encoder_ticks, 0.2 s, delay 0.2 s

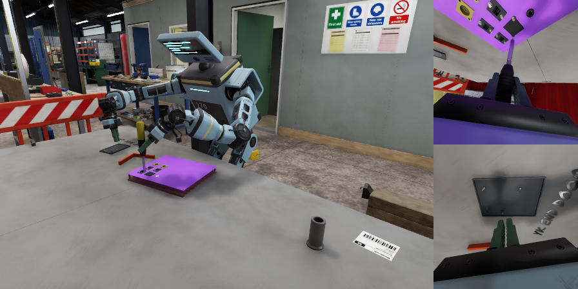R joints 104 42 -78 79 -90 84 95, 587 -252 65, -4 22 -98, -86 -50 -8, 6. L joints 79 32 -28 88 62 -74 -16, 679 215 154, 53 -49 -70, 68 73 0, 30. Torso joints 370. Base. Camera 1184 1174 523, -66 -68 -32, -71 70 0
3236,2529,1164,2952,1023,3002,3125,6,2943,2414,1726,3045,2750,1205,1866,30,370,0,0,2048

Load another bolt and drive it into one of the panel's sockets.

3252,2547,1136,2989,949,3035,3483,8,2943,2414,1727,3046,2751,1205,1866,0,370,0,0,2048
